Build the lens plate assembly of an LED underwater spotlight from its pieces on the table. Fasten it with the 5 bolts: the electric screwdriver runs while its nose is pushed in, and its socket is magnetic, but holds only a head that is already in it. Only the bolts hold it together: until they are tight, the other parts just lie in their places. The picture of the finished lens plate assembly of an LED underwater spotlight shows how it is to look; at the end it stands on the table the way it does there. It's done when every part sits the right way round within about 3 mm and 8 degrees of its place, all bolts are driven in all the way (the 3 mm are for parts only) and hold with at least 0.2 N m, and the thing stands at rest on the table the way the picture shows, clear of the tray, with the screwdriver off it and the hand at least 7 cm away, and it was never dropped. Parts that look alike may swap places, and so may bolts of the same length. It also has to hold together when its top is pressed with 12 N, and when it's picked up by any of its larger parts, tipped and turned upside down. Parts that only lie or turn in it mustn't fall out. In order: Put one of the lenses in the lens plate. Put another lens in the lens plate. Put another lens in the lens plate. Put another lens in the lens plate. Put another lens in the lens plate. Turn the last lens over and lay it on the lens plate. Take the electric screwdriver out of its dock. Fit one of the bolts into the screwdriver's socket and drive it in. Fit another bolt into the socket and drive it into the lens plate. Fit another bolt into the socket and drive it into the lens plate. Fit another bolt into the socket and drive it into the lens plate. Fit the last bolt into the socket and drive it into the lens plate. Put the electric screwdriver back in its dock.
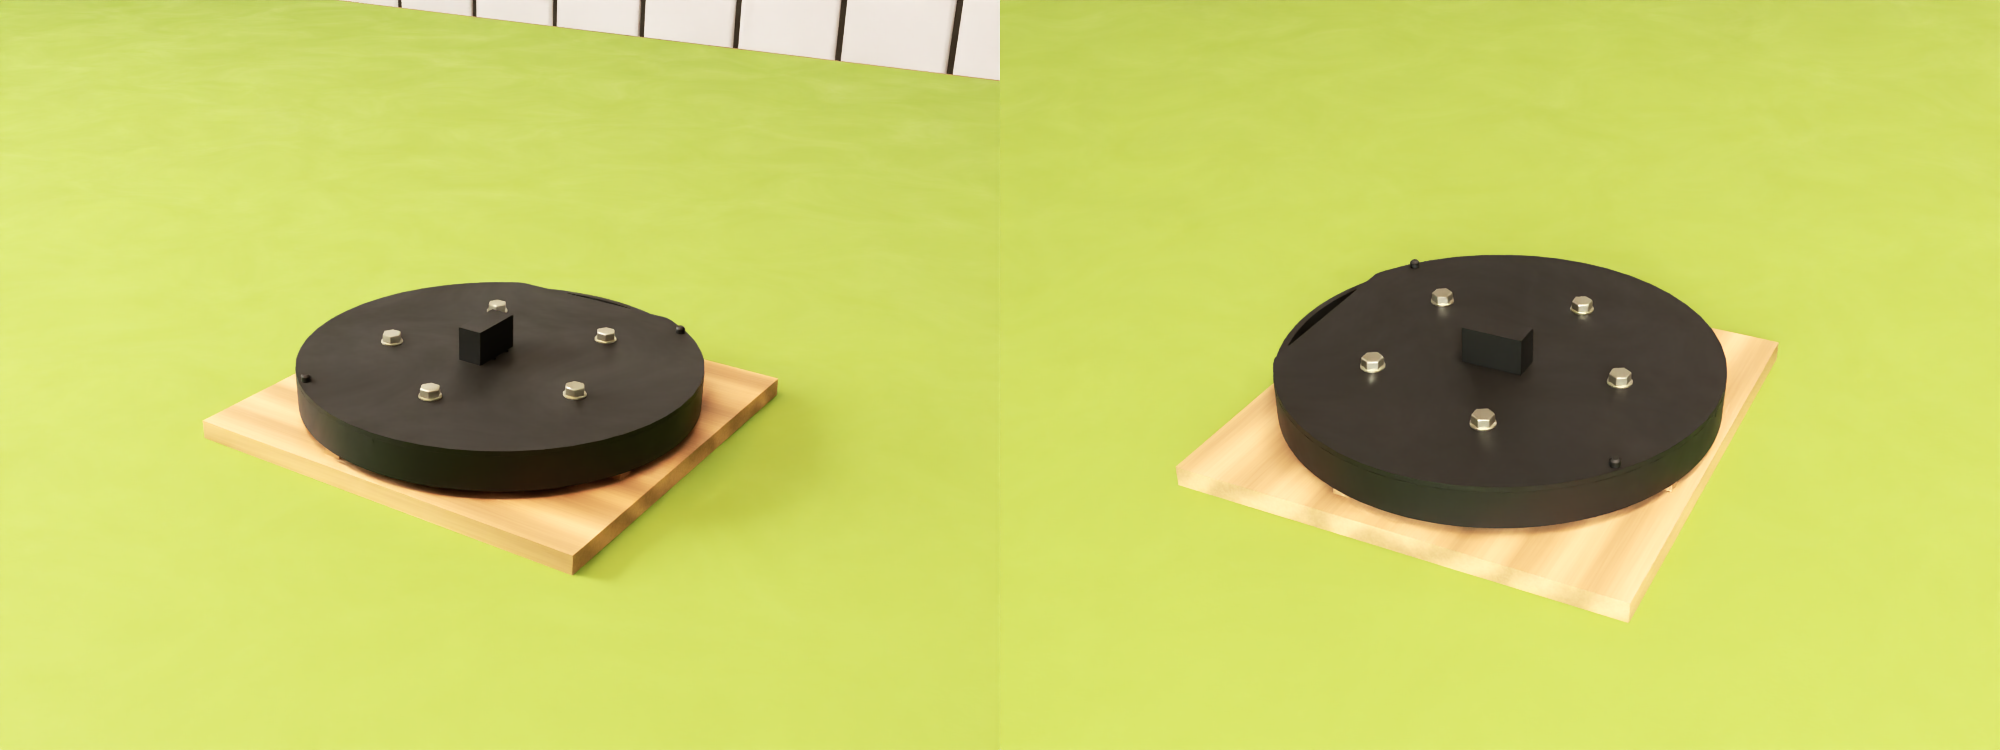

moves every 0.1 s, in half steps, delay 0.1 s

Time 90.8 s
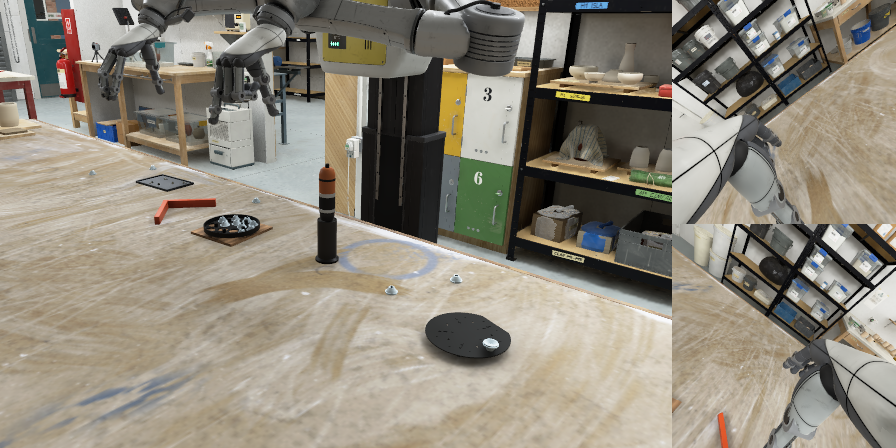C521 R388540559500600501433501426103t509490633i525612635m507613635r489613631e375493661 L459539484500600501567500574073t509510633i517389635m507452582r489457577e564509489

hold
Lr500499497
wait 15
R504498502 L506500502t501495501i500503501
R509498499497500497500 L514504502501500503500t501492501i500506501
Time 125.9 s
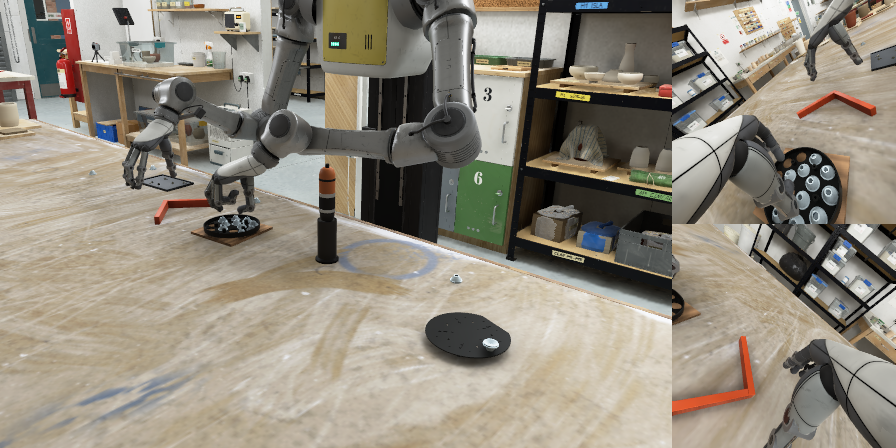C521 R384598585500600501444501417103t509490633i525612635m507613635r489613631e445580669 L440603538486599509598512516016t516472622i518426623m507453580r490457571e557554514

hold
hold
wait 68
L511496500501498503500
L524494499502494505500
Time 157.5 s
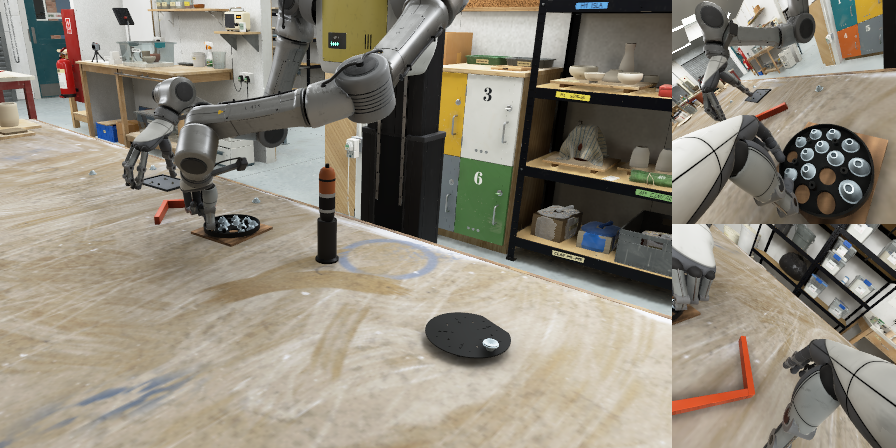C521 R384598585500600501444501417103t509490633i525612635m507613635r489613631e445580669 L428609535506599509542505409013t516470622i518428623m507452580r489457571e514531510

L512472492t500503500i500497500
L513474490
L512478492
L511482494
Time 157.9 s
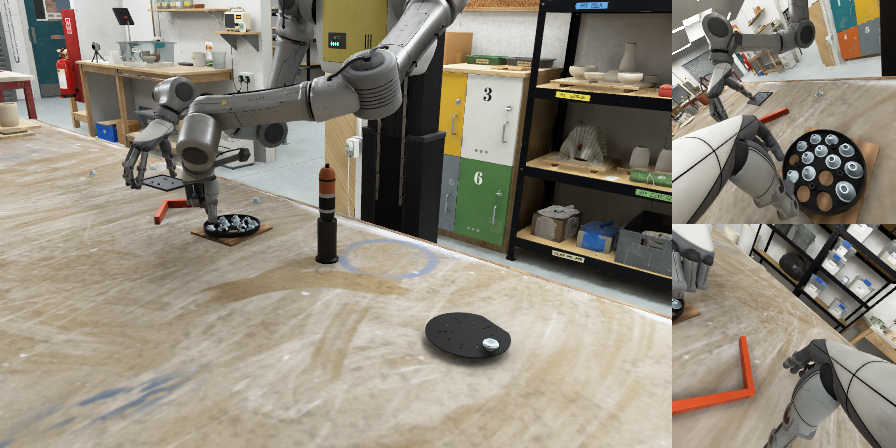C521 R384598585500600501444501417103t509490633i525612635m507613635r489613631e445580669 L430604533506599509542505409017t516473622i518426623m507452580r489457571e517529507

L510486496
L509488495
L505492498
hold
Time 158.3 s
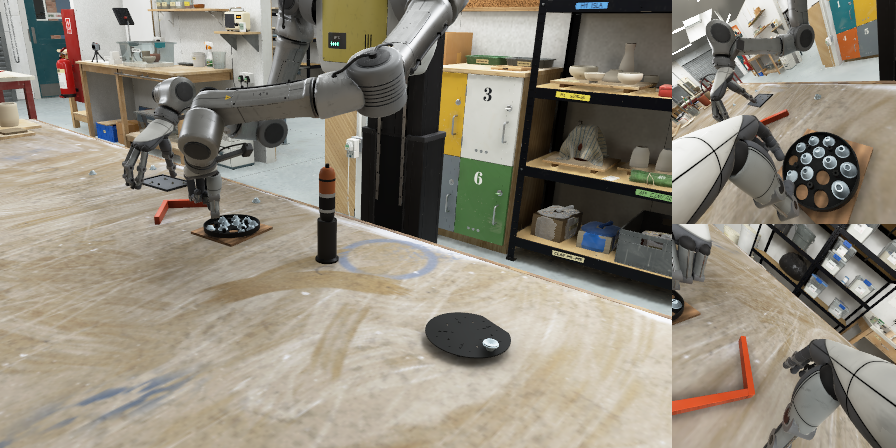C521 R384598585500600501444501417103t509490633i525612635m507613635r489613631e445580669 L431602532506599509542505409018t516473622i518425623m507452580r489457571e519528506

hold
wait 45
Lt501497499i500504502
Lt502490493i499505509
Lt505481479i500517511
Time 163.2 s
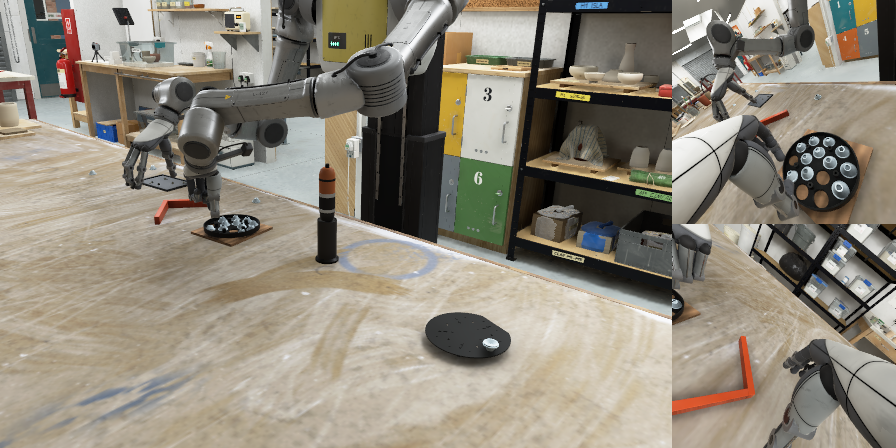C521 R384598585500600501444501417103t509490633i525612635m507613635r489613631e445580669 L431602532506599509542505409013t517469620i517428627m507452580r489457571e519528506

Lt506482470i501520507
Lt504489474
Lt502499486i501507499
Lt500502496i501505499
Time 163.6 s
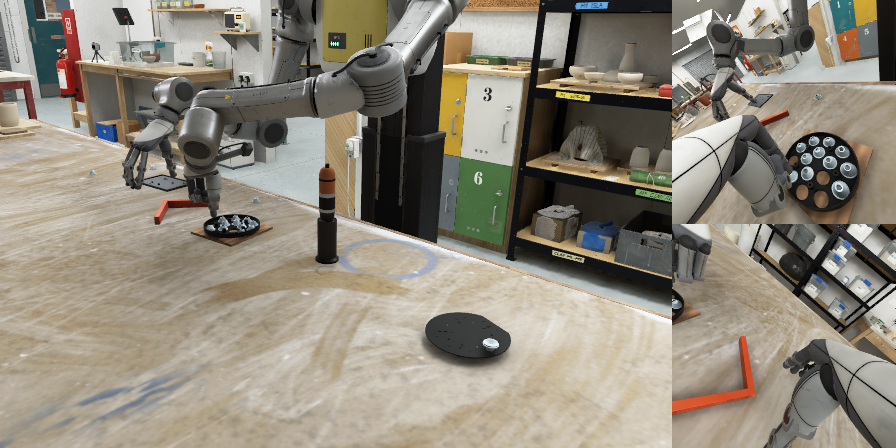C521 R384598585500600501444501417103t509490633i525612635m507613635r489613631e445580669 L431602532506599509542505409000t522451590i518447635m507452580r489457571e519528506

Lt500501497i501504499
Li500503499
Li500499500
L503498499503500503500
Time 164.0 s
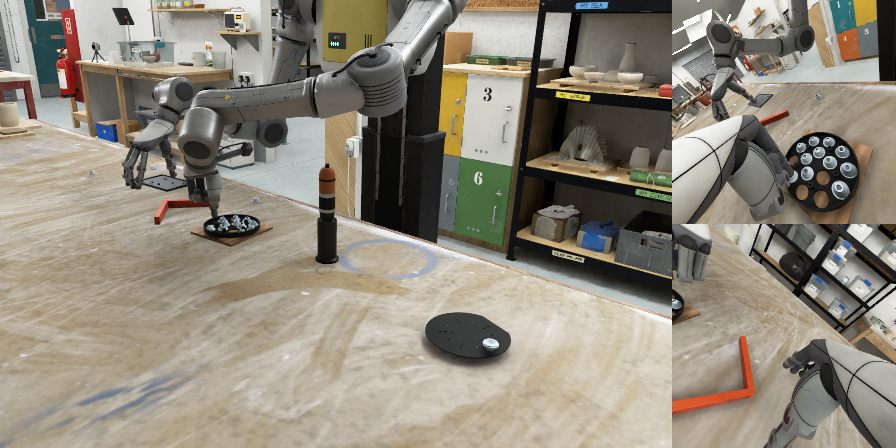C521 R384598585500600501444501417103t509490633i525612635m507613635r489613631e445580669 L431602532506599509542505409000t522452587i519450634m507452580r489457571e519528506

L503498499508502506500i500499500
L501498498512506507500i500502500
L501498498515508511500
L500498496521508513500
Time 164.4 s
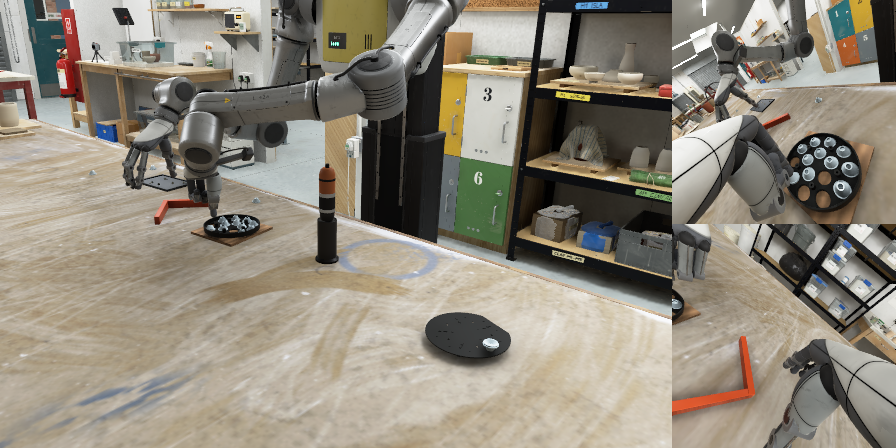C521 R384598585500600501444501417103t509490633i525612635m507613635r489613631e445580669 L430601532501599516538515409000t522452587i519450634m507452580r489457571e519530507

L500498494522510514500i500499501
L498498495522510514500
L498500495519510512500
L500500496517508511500
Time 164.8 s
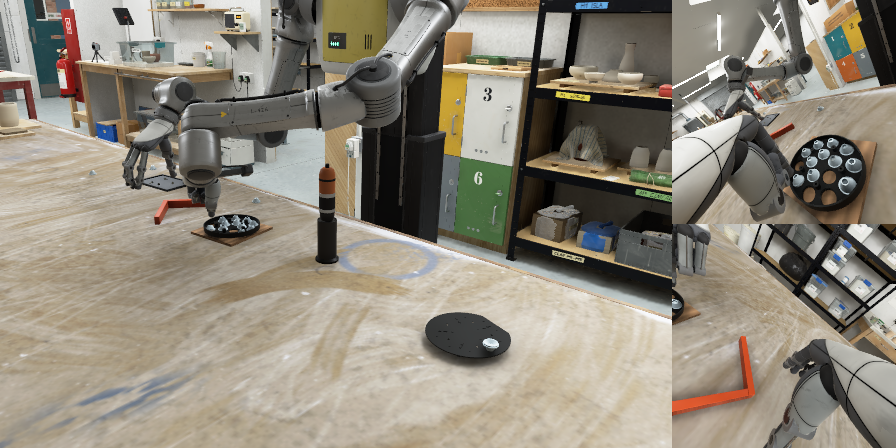C521 R384598585500600501444501417103t509490633i525612635m507613635r489613631e445580669 L429601531493595532530532410000t522452587i519450634m507452580r489457571e517534511

L500500496513506510500
L499506497510506506500
L501514498507504505500
L502518501504502502500
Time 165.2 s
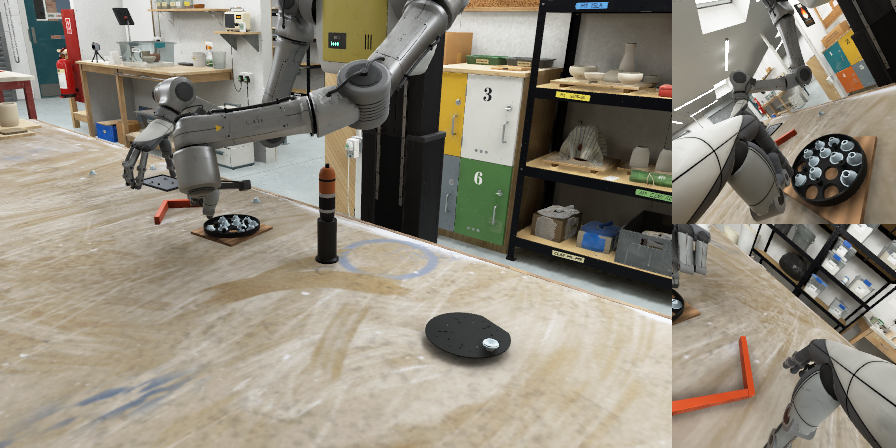C521 R384598585500600501444501417103t509490633i525612635m507613635r489613631e445580669 L429603530489591540524541412000t522452587i519450634m507452580r489457571e512535515

L504518502
L501512503500500500500
L504510502
L504510502
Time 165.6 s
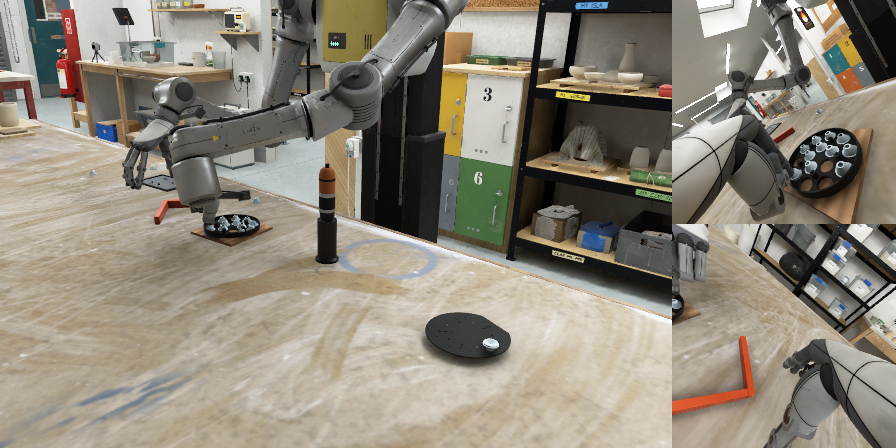C521 R384598585500600501444501417103t509490633i525612635m507613635r489613631e445580669 L429606530489591541524542412000t522452587i519450634m507452580r489457571e509536517

L504508502
L501506503
L503504503
L503502503
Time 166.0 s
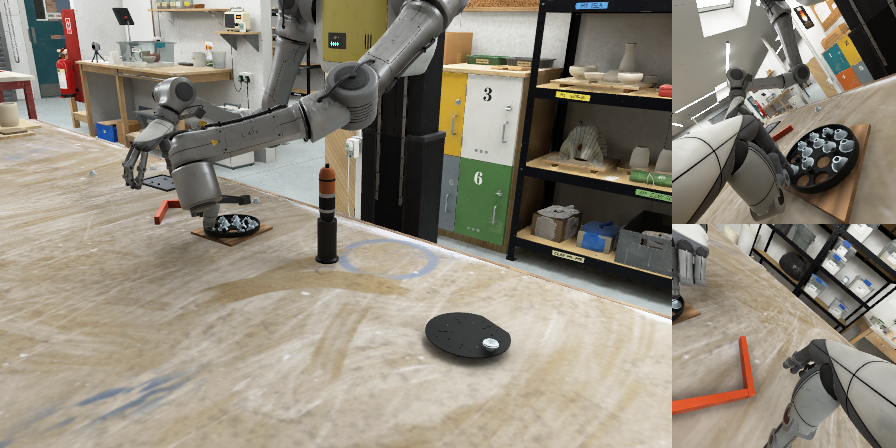C521 R384598585500600501444501417103t509490633i525612635m507613635r489613631e445580669 L428608531490591541524542412000t522452587i519450634m507452580r489457571e507536519

L504502502
L504502502
L503504503
hold
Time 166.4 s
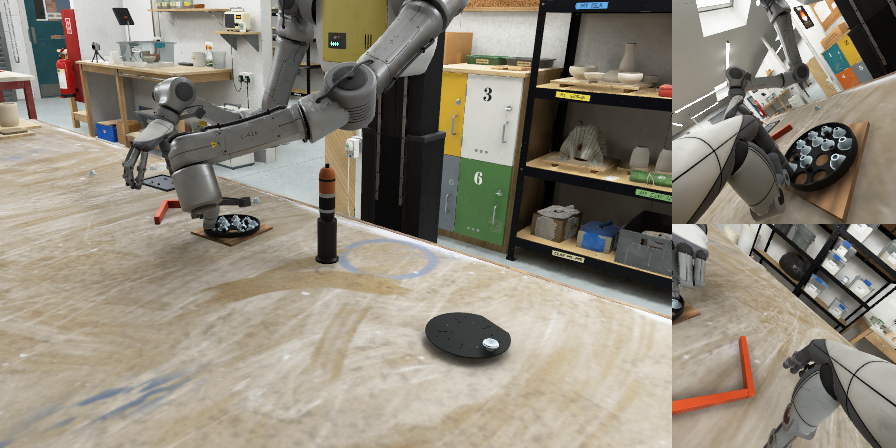C521 R384598585500600501444501417103t509490633i525612635m507613635r489613631e445580669 L429610531490591541524542412000t522452587i519450634m507452580r489457571e506537520

L504502502
hold
Li499497501
hold
Li499497501
hold
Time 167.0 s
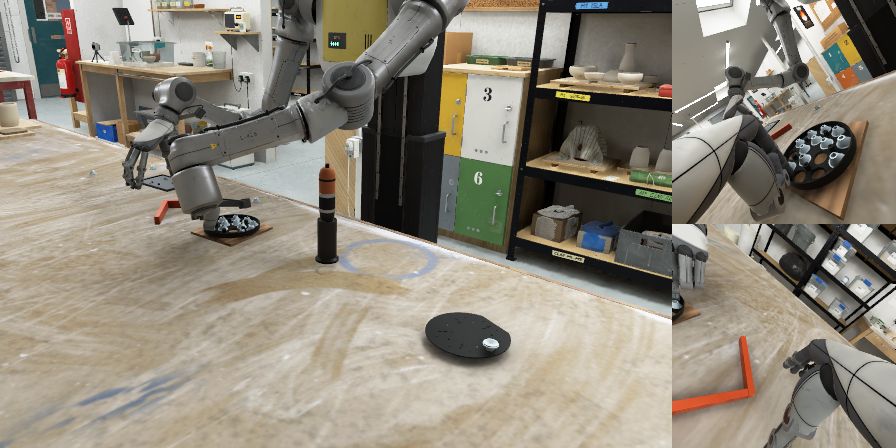C521 R384598585500600501444501417103t509490633i525612635m507613635r489613631e445580669 L429610531490591541524542412000t522452587i519449634m507452580r489457571e506536520

Li499497501
hold
L503498503
L503492503
L503482503e507492488
L501474503494500500500i499497501
L497470501488500497500i500499500
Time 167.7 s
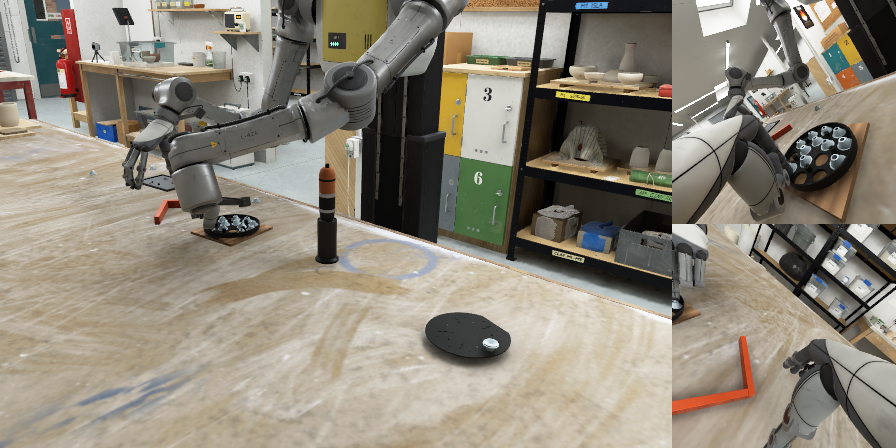C521 R384598585500600501444501417103t509490633i525612635m507613635r489613631e445580669 L428608531490591540524541412000t522452587i518447635m507452580r489457571e509536517

L492472503483500495500i500502500
L487476505476500494500
L482478508474500495500
L482480506476500494500
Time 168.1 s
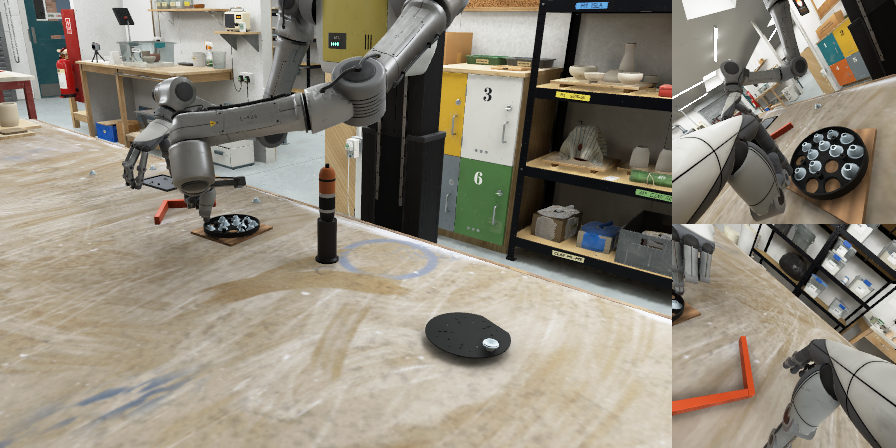C521 R384598585500600501444501417103t509490633i525612635m507613635r489613631e445580669 L426603531493596526525527407000t522452587i519448635m507452580r489457571e511532513

L484482506478500495500
L487484505478500495500
L491488505482500497500
L494488504484500498500
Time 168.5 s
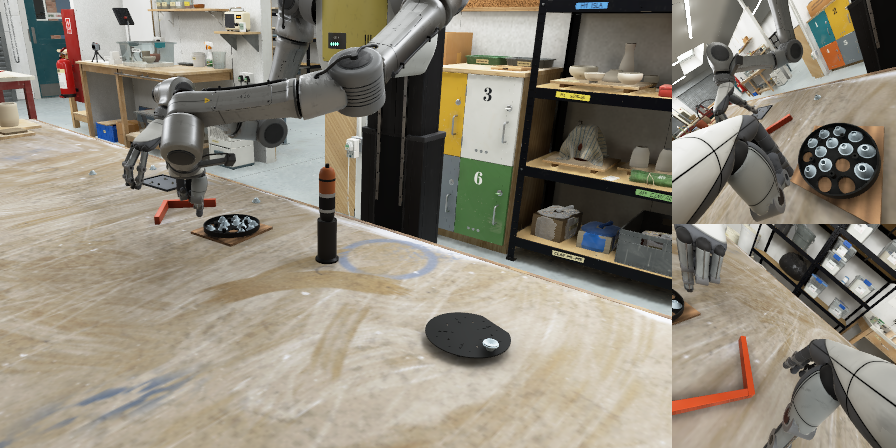C521 R384598585500600501444501417103t509490633i525612635m507613635r489613631e445580669 L423601531497599510526511404000t522452587i519449634m507452580r489457571e509527511

L495490502486500496500
L495492502488500497500
L497494503492500499500e488486502
hold
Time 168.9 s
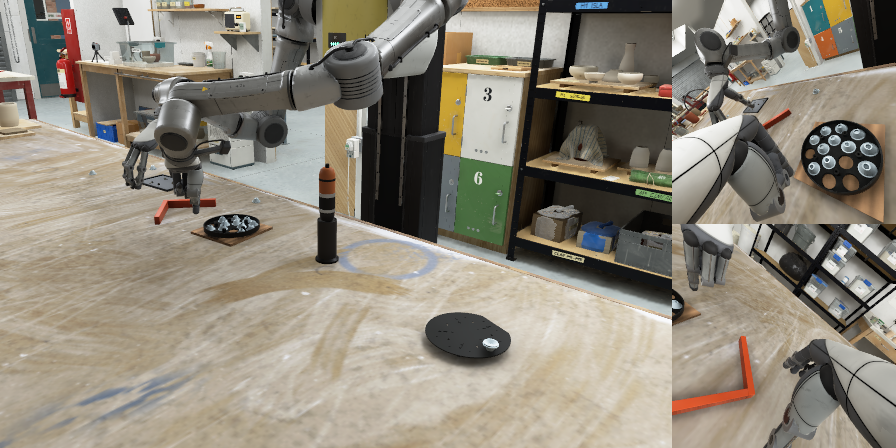C521 R384598585500600501444501417103t509490633i525612635m507613635r489613631e445580669 L421599532500600501526501403000t522452587i519449634m507452580r489457571e508525511

L502496501498500499500
hold
hold
hold
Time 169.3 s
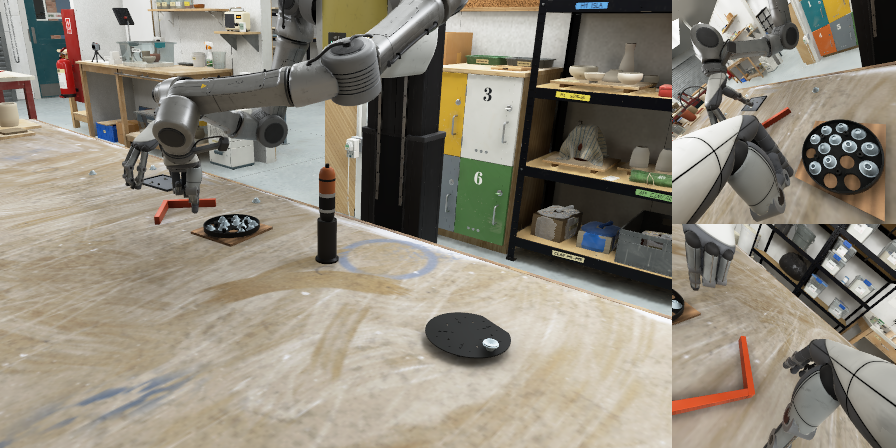C521 R384598585500600501444501417103t509490633i525612635m507613635r489613631e445580669 L421599532500600500526500403000t522452587i519449634m507452580r489457571e507524511

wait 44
Ri498500500m499486499r500495501
Ri495500500m498458489r499471498
Ri493500500m499440463r499437474
Ri494500499m501453449r501439447
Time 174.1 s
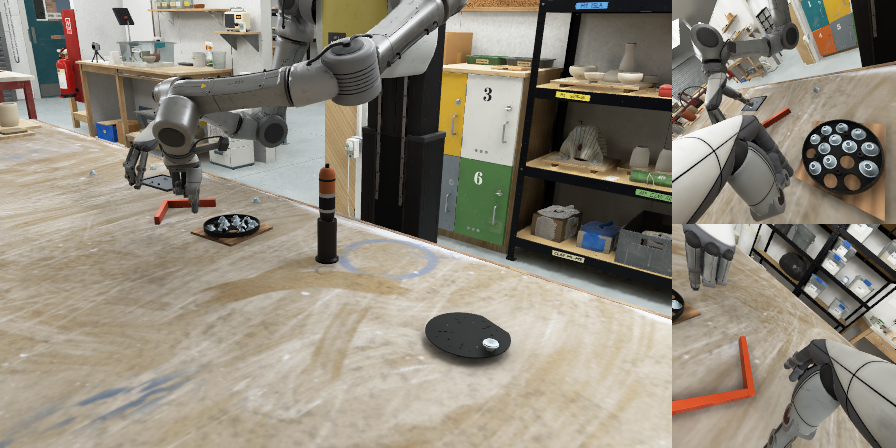C521 R384598585500600501444501417084t509490633i520612635m505569622r484578627e445580669 L421599532500600500526500403000t522452587i519449634m507452580r489457571e507524511

Rm502478459r505467447
Rm501495481r502494469
Rm501499494r500498491
Rm500500498r500499495
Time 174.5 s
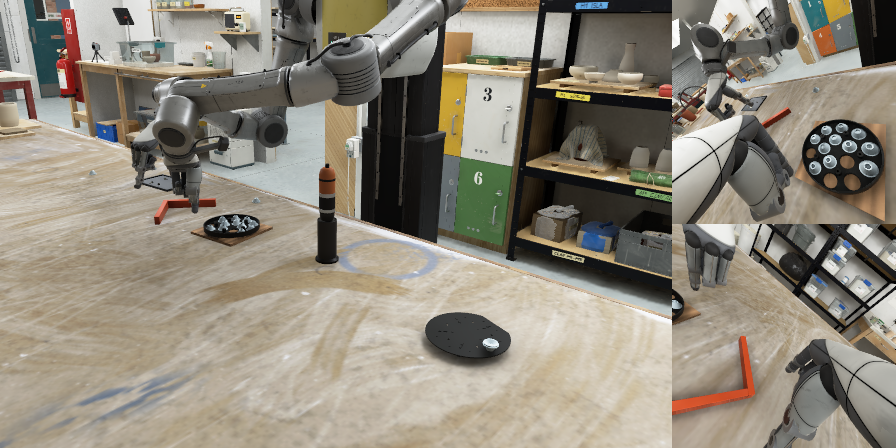C521 R384598585500600501444501417071t509490633i517608636m507547581r489544575e445580669 L421599532500600500526500403000t522452587i519449634m507452580r489457571e507524511

hold
hold
hold
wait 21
L504498500499498502500
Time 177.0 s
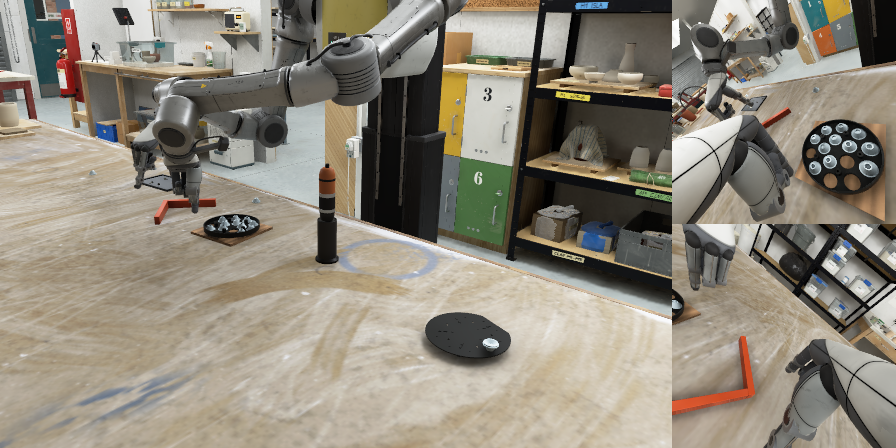C521 R384598585500600501444501417071t509490633i517608636m507547580r489544571e445580669 L421599532500600500526500403000t522452587i519449634m507452580r489457571e507524511

L508496497499496502500
L514494493498492504500
L521494487500488506500
L529492482498482510500
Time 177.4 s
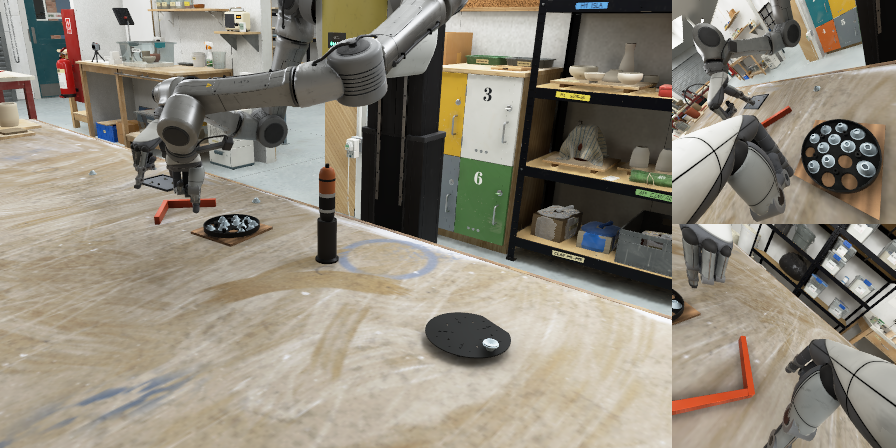C521 R384598585500600501444501417071t509490633i517608636m507547580r489544571e445580669 L423598530498600499531500405000t522452587i519449634m507452580r489457571e513524507

L535490478499478513500
R502498501500500500500 L541488474498474514500
R502498501 L543488470498470514500
L545488471498468516500e589498468
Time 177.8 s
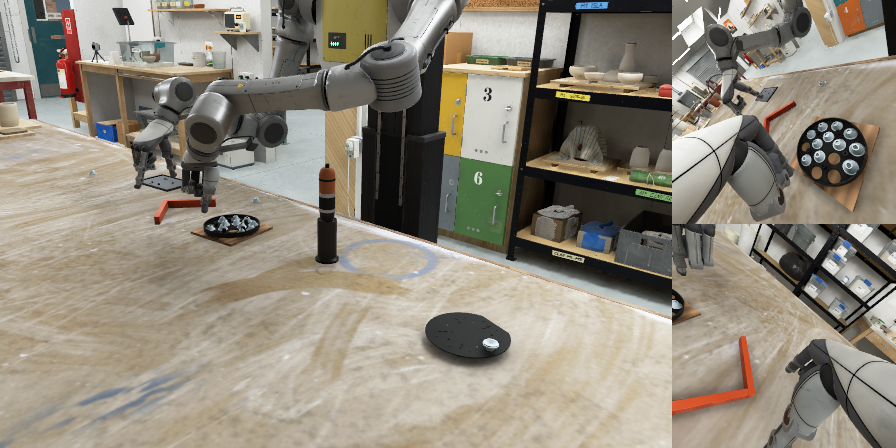C521 R384598585500600501444501417071t509490633i517608636m507547580r489544571e445580669 L430596524489599496548502412000t522452587i519449634m507452580r489457571e530525500

L545488469498468516500
L545486469498468516500
L547486470499466517500
L544486473499466517500
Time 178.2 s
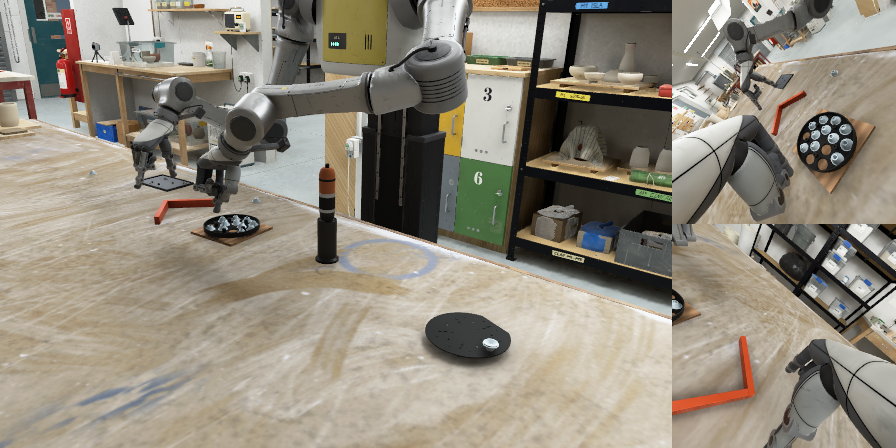C521 R384598585500600501444501417071t509490633i517608636m507547580r489544571e445580669 L438593517479597490567507426000t522452587i519449634m507452580r489457571e549525495

L541488474499466513500
R502498501 L534490475501466509500
L527492477503466503500
L519496480507466499500
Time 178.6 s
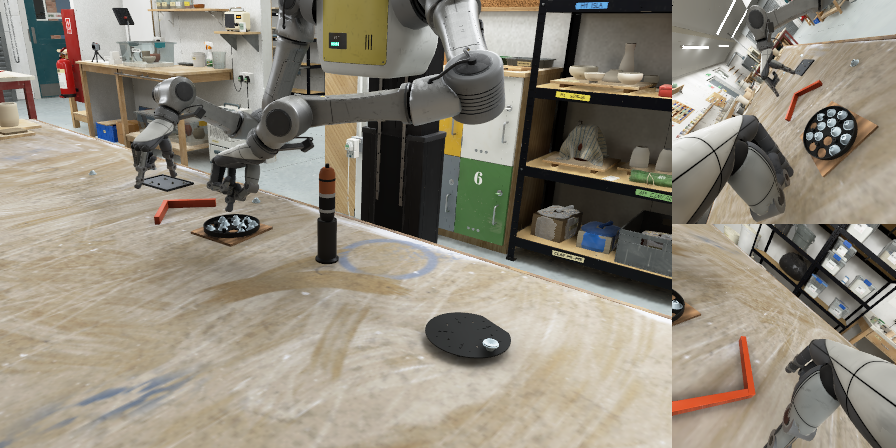C521 R384598585500600501444501417071t509490633i517608636m507547580r489544571e445580669 L446591512476596486583512445000t522452587i519449634m507452580r489457571e564531498

L516498483509464495500
L512498486509464495500
L512496486507466494500
L514496486507466494500
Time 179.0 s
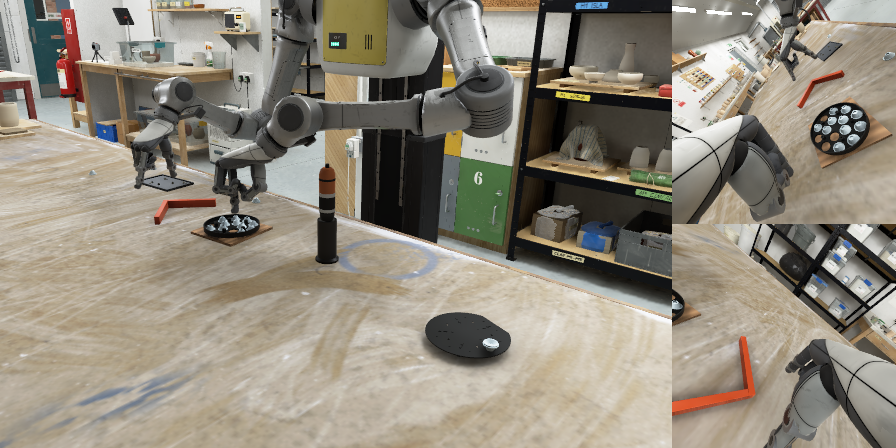C521 R384598585500600501444501417071t509490633i517608636m507547580r489544571e445580669 L449590508483598487594512468000t522452587i519449634m507452580r489457571e568537502

L514498486509466495500
L515500485509466495500
L515498485507464494500
L514496486507466494500
